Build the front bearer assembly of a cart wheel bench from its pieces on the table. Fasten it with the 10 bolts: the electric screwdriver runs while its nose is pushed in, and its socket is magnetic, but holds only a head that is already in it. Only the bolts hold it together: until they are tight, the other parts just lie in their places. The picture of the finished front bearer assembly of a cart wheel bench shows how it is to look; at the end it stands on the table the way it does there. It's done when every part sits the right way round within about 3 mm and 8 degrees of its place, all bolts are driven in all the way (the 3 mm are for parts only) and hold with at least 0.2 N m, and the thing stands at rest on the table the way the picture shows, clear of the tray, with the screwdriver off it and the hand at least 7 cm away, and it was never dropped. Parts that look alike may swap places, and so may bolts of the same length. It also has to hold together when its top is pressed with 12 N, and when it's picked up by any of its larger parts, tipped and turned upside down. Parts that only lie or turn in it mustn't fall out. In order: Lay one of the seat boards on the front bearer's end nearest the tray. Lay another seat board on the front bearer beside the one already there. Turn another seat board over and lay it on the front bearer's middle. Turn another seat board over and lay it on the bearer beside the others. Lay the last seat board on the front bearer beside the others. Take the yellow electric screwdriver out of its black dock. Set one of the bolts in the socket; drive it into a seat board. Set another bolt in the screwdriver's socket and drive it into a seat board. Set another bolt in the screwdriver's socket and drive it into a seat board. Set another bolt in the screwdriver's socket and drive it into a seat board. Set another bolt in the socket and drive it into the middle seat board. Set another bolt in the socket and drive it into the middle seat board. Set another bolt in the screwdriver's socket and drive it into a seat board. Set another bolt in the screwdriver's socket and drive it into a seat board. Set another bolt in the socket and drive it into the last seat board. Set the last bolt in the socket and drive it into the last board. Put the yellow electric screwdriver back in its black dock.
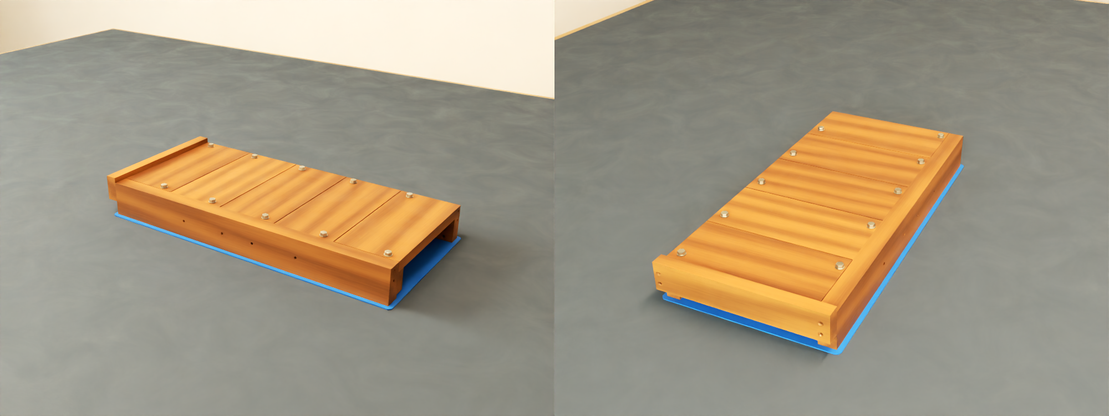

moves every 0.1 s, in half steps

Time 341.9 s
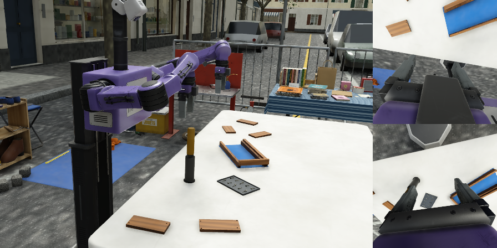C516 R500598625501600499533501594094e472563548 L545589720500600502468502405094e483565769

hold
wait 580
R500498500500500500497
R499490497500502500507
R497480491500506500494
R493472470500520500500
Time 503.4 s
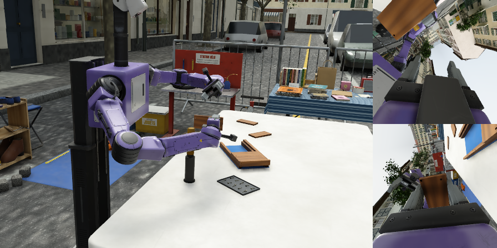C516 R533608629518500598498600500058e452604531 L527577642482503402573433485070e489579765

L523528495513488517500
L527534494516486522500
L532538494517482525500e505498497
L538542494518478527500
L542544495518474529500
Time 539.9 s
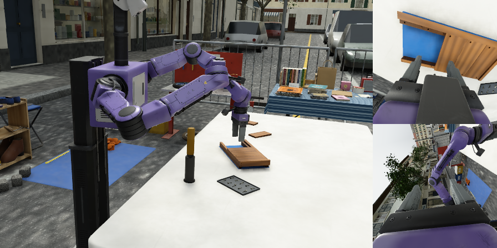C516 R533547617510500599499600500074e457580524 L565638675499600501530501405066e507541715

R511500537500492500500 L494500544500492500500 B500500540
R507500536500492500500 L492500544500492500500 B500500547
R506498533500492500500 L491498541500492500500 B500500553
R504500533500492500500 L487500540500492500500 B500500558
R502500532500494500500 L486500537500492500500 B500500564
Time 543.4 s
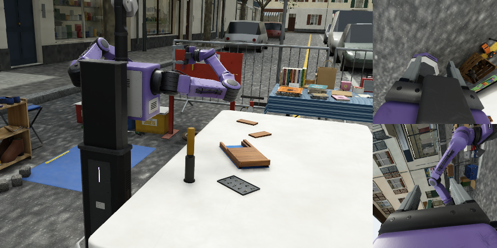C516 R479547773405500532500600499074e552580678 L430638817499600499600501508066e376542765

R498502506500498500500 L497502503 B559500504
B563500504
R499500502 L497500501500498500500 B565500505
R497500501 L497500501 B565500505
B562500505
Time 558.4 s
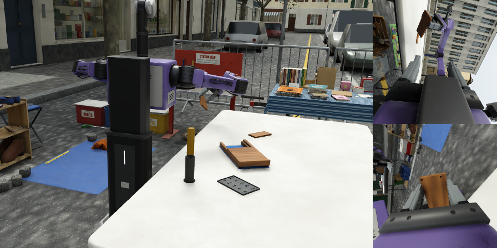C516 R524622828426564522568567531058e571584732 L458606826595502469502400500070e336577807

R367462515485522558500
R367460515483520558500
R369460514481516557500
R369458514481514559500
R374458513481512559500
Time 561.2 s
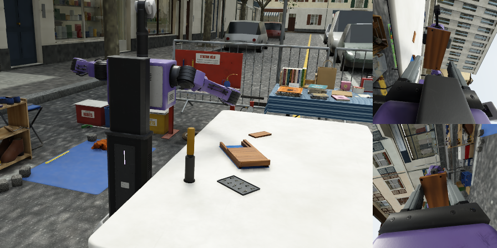C516 R472594833404500529500600499058e563599742 L458593826595502469502400500070e333572806

R497372501 L501374498
R499370502 L499372497
R502372501 L499372497
R502374501 L501374498
R502376501 L501372498
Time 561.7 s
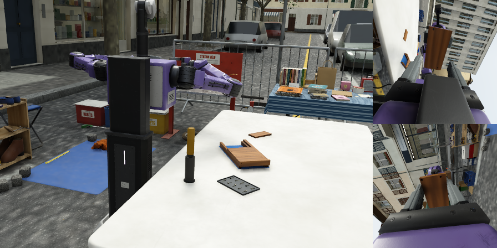C516 R472566833404500529500600499058e565587746 L458567826595502469502400500070e331563803

R500378500 L500372500
R500384500 L502380501e508468501
R498396499 L501392503
R500418500 L500418500
R501444498 L497442501
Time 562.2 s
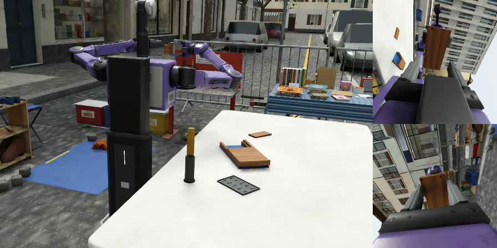C516 R472543833404500529500600499058e564577751 L458542826595502469502400500070e333556803

R501470498
R500486500 L500486500
hold
hold
hold
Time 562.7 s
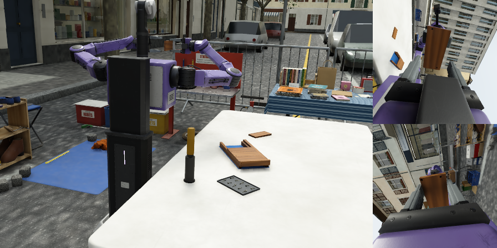C516 R472539833404500530500600499058e564575752 L458538826595502469502400500070e334555803

hold
hold
B498500500
B489500499
R501500496 B476500499
R499496489 L499498491 B462500498
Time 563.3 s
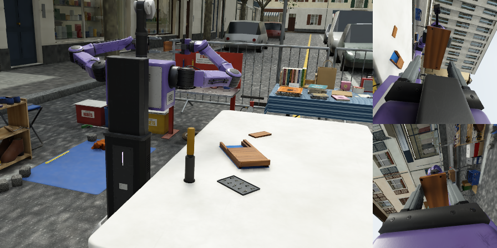C516 R471540828404500529499600498058e562575747 L457539821595502469502400500070e332555799

B450500497
R499494489500502500500 L499496489501502498500 B443500497
R502498494 L502498494 B440500497
B440500497
B444500497
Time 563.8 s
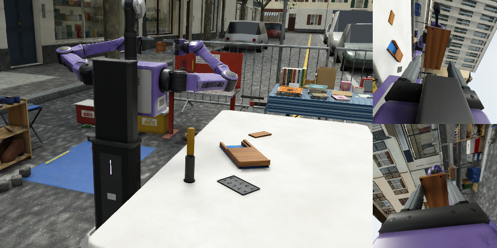C516 R463539797405500531500600499058e554575717 L448539790594501467501400500070e325555772

B453500497
B465500498
R501502509 L500502506 B478500499
R501504511 L501504511 B491500499
B499500497
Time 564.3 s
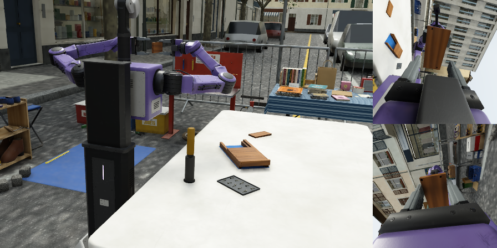C516 R459539784405500532500600499058e549575701 L445538777594501466501400500070e320555757

R505502504 L506502506 B501500492
R511500497500502500500 L511500497500502500500 B501500485
R521498488500504500500 L518498489502504501500 B500500478
R528498486500506500500 L525498489500506500500 B500500473
R529500488500506500500 L528500492500506500500 B500500467
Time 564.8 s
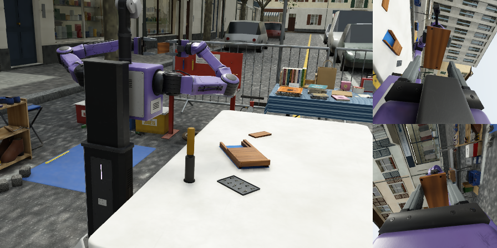C516 R471539780409500541499600499058e552575691 L456538774590501457501400499070e328554765

R527500490500506500500 L525500494500506500500 B500500462
R525500489500506500500 L523502493500506500500 B500500457
R521500486500506500500 L522500490500506500500 B500500452
R522498484500506500500 L521500486500506500500 B500500446
R522500484500506500500 L521498486500506500500 B500500442
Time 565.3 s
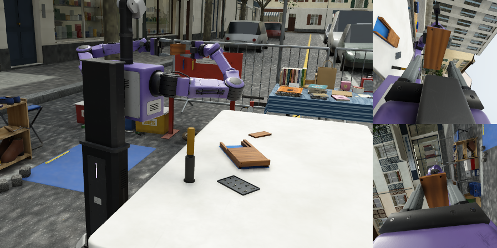C516 R494539766420500560499600499058e555575663 L478539764579501438501400499070e350553781

R522498484500506500500 L521498488500506500500 B500500438
R518500485500506500500 L518500489500506500500 B500500434
R515500486500506500500 L514500488500506500500 B500500429
R513500485 L513500487 B500500426
R511500485500504500500 L511498487500504500500 B500500423
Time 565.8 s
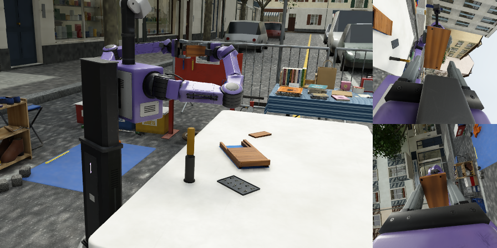C516 R520539740442500581499600499058e548575624 L504539744557501418501400499070e386552796

R509498486500504500500 L511500487500504500500 B500500421
R506498487 L508500488 B500500419
R506498487 L506500489500502500500 B500500417
R504500489500502500500 L503498491500502500500 B500500415
R504500489 L503498491500502500500 B500500413
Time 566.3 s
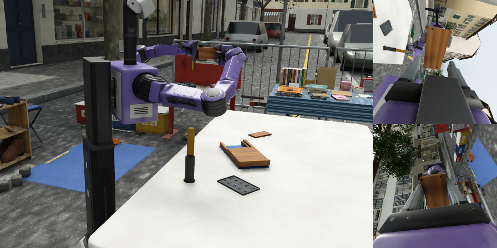C516 R537539704471500596499600499058e527575585 L523539712527501404501400499070e428551800

R501500490500504500500 L502500492500502500500 B500500412
L502500494 B500500412
L499500496 B500500413
B500500413
L497500501 B500500414
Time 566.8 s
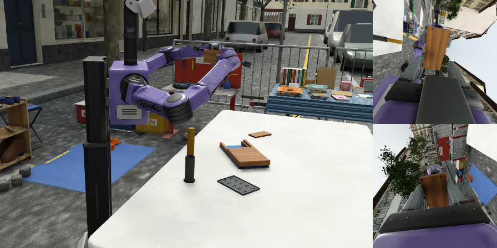C516 R542539664505500600498600500058e493575555 L532539676494501400500400499070e471551790

R499498502 B500500415
R499498504 L499500504 B500500417
R500498506500498500500 L500500506 B499500419
R501500509 L499500508500498500500 B499500422
R501500511500496500500 L501498511 B500500425
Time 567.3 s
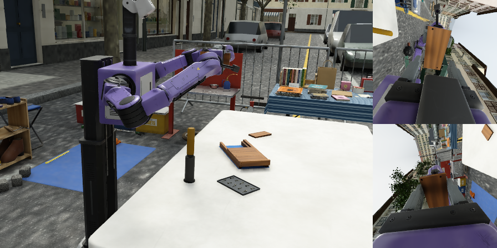C516 R535539629533500594499600500058e456575539 L529539644465501406500400499070e504551770

R502500513 L500498513500496500500 B501500428
R506500513500496500500 L504500514500496500500 B500500432
R508500515 L506500515500496500500 B500500435
R505498516501496498500 L503498516500496500500 B500500439
R506498519500496500500 L505498516500496500500 B500500444
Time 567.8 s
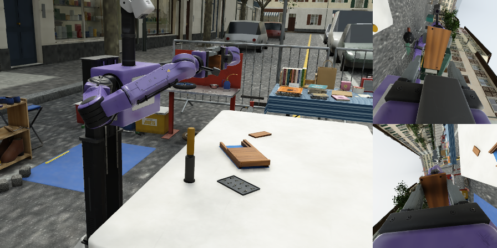C516 R524539606553500585499600501058e426575535 L521539621446501416499400499070e525552749

R511500518500496500500 L507500517500496500500 B500500449
R512500521500494500500 L510500520500494500500 B500500454
R515500520500494500500 L510500520500494500500 B500500459
R514500521500494500500 L512500521500494500500 B500500465
R514498521500494500500 L510500520500494500500 B500500470
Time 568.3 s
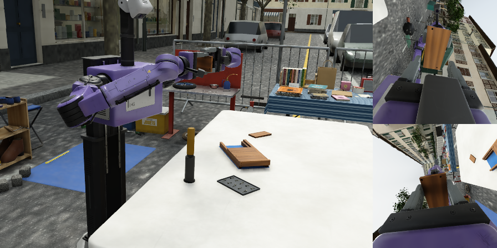C516 R516539594562500578499600501058e409575536 L515539610436501423499400499070e536552735

R516498522500494500500 L514500521500494500500 B500500476
R517500520500494500500 L514500521500494500500 B500500481
R518500523500494500500 L514500521500494500500 B500500487
R518500523500494500500 L514500521500494500500 B500500493
R518500523500494500500 L513498523500494500500
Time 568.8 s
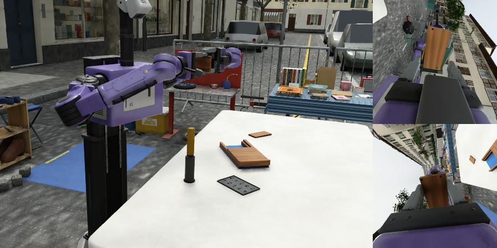C516 R516539594563500578499600501058e406575538 L514539610436501423499400499070e538553733

R516500522500494500500 L512498521500494500500
R511500516 L509500518
R507498511 L505500510500496500500
hold
hold
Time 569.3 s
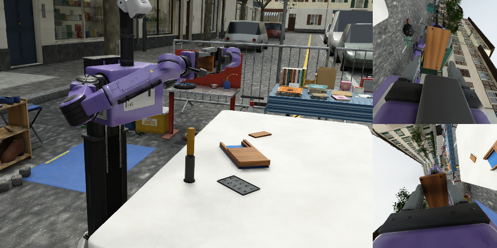C516 R518539597561500579499600501058e410575538 L516538613438501421499400499070e537554737

L500500500
R500500500500498500500
hold
hold
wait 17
L499500496
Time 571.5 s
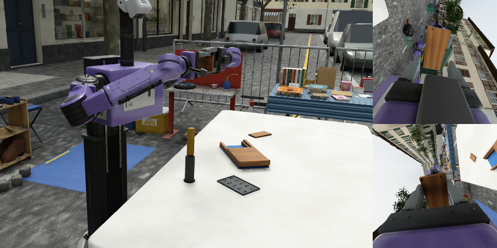C516 R518539597560500580499600501058e410575538 L516539613438501421499400499070e537554737

L499500491
L496502480
L495502471499500502500
L490502465
L488502465497500501500
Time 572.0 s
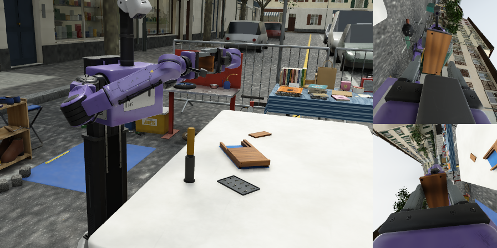C516 R518539597560500580499600501058e410575538 L515539607438501421500400499070e538553734

L485500470
L485500476
L487498483
L491498489
hold
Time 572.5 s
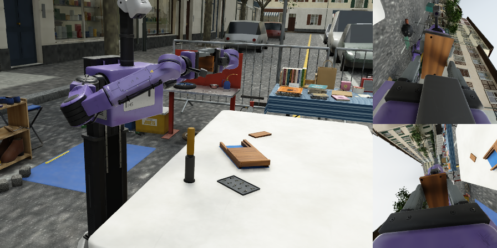C516 R518539597560500580499600501058e410575538 L512539603438500421500400500070e539552729

L497500497
hold
hold
L500500500
L500500500500500500460
L500500500500500500460
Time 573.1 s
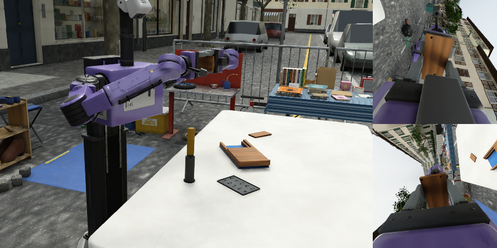C516 R518539597560500580499600501058e410575538 L512539603438500421500400500058e540552729

L500498500500500500490
L500498500500500500490
L500498500500500500490
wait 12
R500500500500500500516
hold
hold
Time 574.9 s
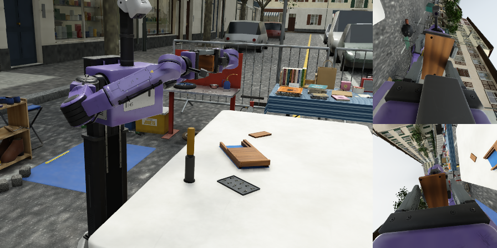C516 R518539597560500580499600501074e410575538 L512539603438500421500400500058e540552729

hold
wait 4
R498500499 L503500503
R494500494 L507502511
R487502483 L515506520503500499500
R472502463 L524518535509500499500
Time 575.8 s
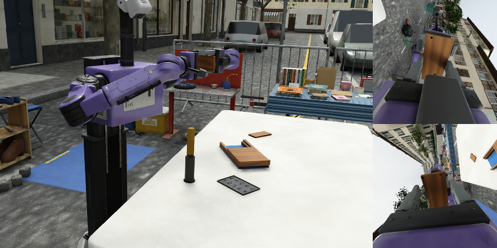C516 R517539595560500580499600501074e409575538 L514539605438501421500400499058e539553730

R457502446 L536536550518498497500
R446500434 L543558561531498495500
R443500431 L548580566540496492500
R450500439 L549596569549494491500
R463500452 L550608571554492490500
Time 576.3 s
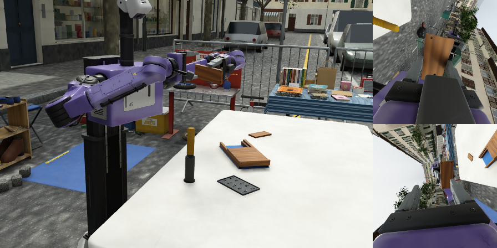C516 R506539581561500580499600501074e398576537 L523554618441523422496403474058e535553740

R478500470 L550610573554492490500
L552612574554490490500
L552610574554488488500
L552608574554486488500e487516525
L553606574552484488500
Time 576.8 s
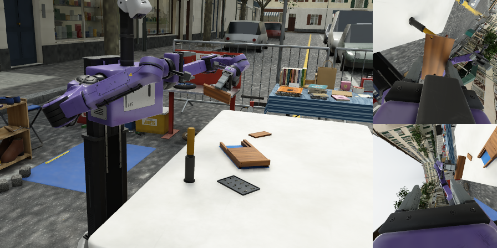C516 R504539579560500580499600501074e396576537 L534577634450555433494421439058e531556748

L555608575553482486500
L557606576551480485500
L557606576551480485500
L557606578550478483500
L557608578548478482500
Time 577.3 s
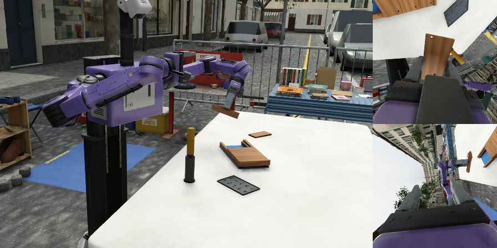C516 R504539579560500580499600501074e396576537 L546600650466581452498448414058e529559752

L557608578547476480500
L557604578547474480500
L554602579545474477500
L553598581545474477500
L552596580542474476500
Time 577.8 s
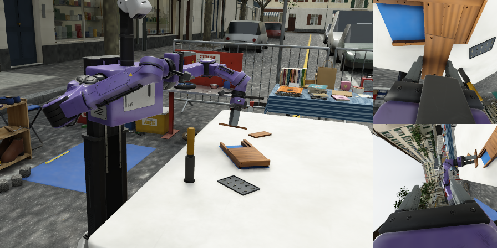C516 R504539579560500580499600501074e396576537 L558622666486596477510478403058e528562754

L550592573539476477500
L541588562532478481500e505514497
L531582546524484485500
L520572530514490490500
L510560514
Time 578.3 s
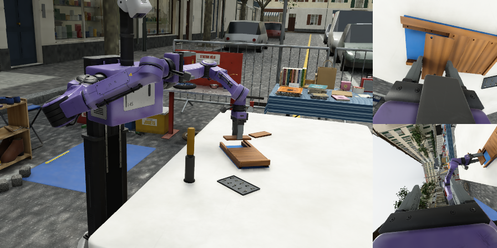C516 R504539579560500580499600501074e396576537 L565639677499600495521495402058e529564754

L504546506
L501532503
L499518502
L500508500
hold
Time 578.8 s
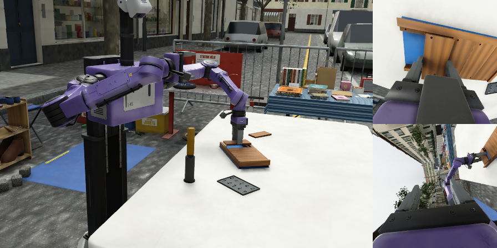C516 R504539579560500580499600501074e396576537 L565645677500600495521495402058e530565753

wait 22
L499500502
L499502502
L499506502
L500508500503500499500
L500510500
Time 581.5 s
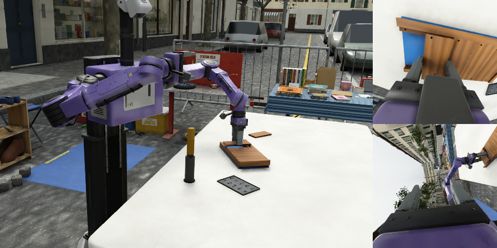C516 R504539579560500580499600501074e396576537 L565646677500600495521495402058e530565752

L500510500
L500510500
L500508500
hold
L503502499
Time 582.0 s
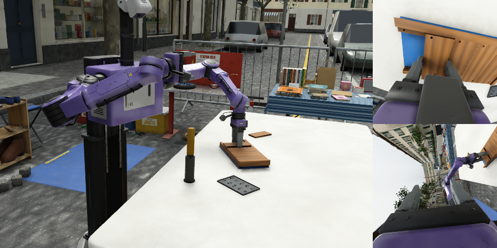C516 R504539579560500580499600501074e396576537 L565648677501600496521496402058e531564751

L503502499
L503502499
L502504501
L502506501
hold
